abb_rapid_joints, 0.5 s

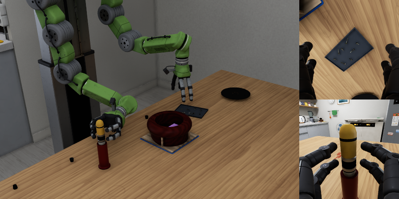R joints -22 16 -21 77 -58 -107 -127, 503 -293 148, 42 -91 3, -91 -42 0, 42, tips 19 -29 147, 18 29 147, -18 29 147, -18 -29 147. L joints 7 -16 47 73 49 -132 12, 455 238 110, 0 -1 -100, -87 50 0, 126, tips 18 74 147, 18 -74 147, -18 -74 147, -18 74 147. Torso joints 781. Base. Camera 1526 -1045 883, -64 64 -43, 72 69 -4
T_ROB_R: MoveAbsJ [-22.5,15.6,-21.0,76.7,-58.0,-106.7,-127.0], vmax, fine, tool0;
T_ROB_R: g_MoveTo 41.6;
T_ROB_R: Set_thumb [18.6,-28.7,146.9];
T_ROB_R: Set_index [18.4,28.9,146.5];
T_ROB_R: Set_middle [-18.4,29.1,146.6];
T_ROB_R: Set_ring [-18.4,-29.0,146.8];
T_ROB_L: MoveAbsJ [6.6,-16.2,47.4,73.3,49.0,-132.2,12.0], vmax, fine, tool0;
T_ROB_L: g_MoveTo 126.1;
T_ROB_L: Set_thumb [18.4,74.0,146.6];
T_ROB_L: Set_index [18.4,-74.1,146.5];
T_ROB_L: Set_middle [-18.4,-74.1,146.5];
T_ROB_L: Set_ring [-18.4,74.1,146.5];
Set_torso [780.8];
Set_base [0.0,0.0,0.0];

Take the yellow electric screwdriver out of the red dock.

T_ROB_R: MoveAbsJ [-22.6,15.3,-20.8,77.7,-57.9,-106.8,-127.9], vmax, fine, tool0;
T_ROB_R: g_MoveTo 41.8;
T_ROB_R: Set_thumb [18.6,-28.9,147.0];
T_ROB_R: Set_index [18.4,28.9,146.9];
T_ROB_R: Set_middle [-18.4,29.0,147.0];
T_ROB_R: Set_ring [-18.4,-29.3,146.9];
Set_base [-0.1,-0.1,0.0];
